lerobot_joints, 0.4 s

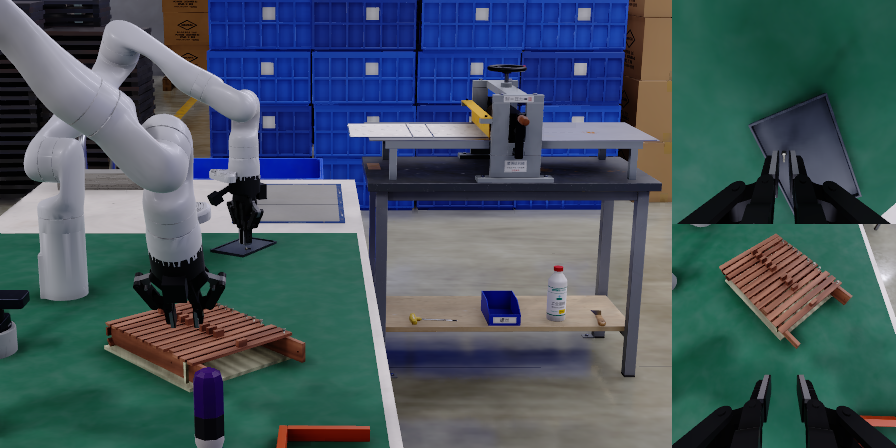R joints -63 37 -65 118 4 46 91, 389 -288 171, 0 50 -86, 100 0 0, 28. L joints -78 63 -64 97 -117 -64 -43, 414 661 44, 0 0 -100, -60 80 0, 10. Camera 585 -1731 669, 2 97 -24, 100 -2 0
{"right_j1.pos": -63.3, "right_j2.pos": 37.0, "right_j3.pos": -64.6, "right_j4.pos": 118.4, "right_j5.pos": 4.1, "right_j6.pos": 45.7, "right_j7.pos": 90.7, "right_grip.pos": 33, "left_j1.pos": -77.6, "left_j2.pos": 62.5, "left_j3.pos": -64.2, "left_j4.pos": 96.6, "left_j5.pos": -117.5, "left_j6.pos": -64.0, "left_j7.pos": -42.8, "left_grip.pos": 12}

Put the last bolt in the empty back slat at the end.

{"right_j1.pos": -63.3, "right_j2.pos": 37.0, "right_j3.pos": -64.6, "right_j4.pos": 118.4, "right_j5.pos": 4.1, "right_j6.pos": 45.7, "right_j7.pos": 90.7, "right_grip.pos": 33, "left_j1.pos": -77.4, "left_j2.pos": 63.6, "left_j3.pos": -63.0, "left_j4.pos": 97.9, "left_j5.pos": -115.8, "left_j6.pos": -62.2, "left_j7.pos": -44.7, "left_grip.pos": 12}
